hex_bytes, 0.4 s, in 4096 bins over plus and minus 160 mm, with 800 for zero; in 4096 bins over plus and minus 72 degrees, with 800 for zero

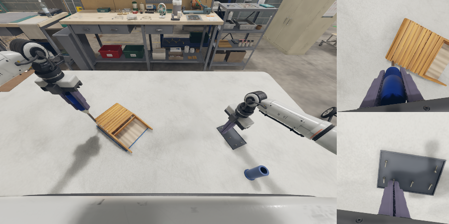R 327 592 319, -14 99 -5, 37 1 -93, 2. L -419 414 355, 0 100 0, 100 0 -1, 37. Base. Head 0 52. Camera 610, 0 79 62, 100 0 0

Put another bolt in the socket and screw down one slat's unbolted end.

6047E16EC8837495E6FF2748A6065D800800800FFD800800800800800
